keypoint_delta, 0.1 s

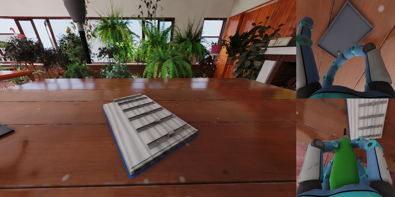R -129 -102 231, 0 100 1, 93 1 -36, 26, tips 0 -20 122, 20 0 122, 0 19 122, -20 0 122. L -501 137 203, 13 99 6, 90 -9 -42, 0, tips 0 5 111, 75 0 122, 0 -6 111, -75 0 122. Base. Head -24 25. Camera 221, 0 42 91, 100 0 0

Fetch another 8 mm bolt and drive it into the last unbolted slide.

R500499500514500494486500505t501530479i460499466m504461468r538499468 L515497494532490517530495509t500495496i500500500m500510492r500500500 B500500500 E499500
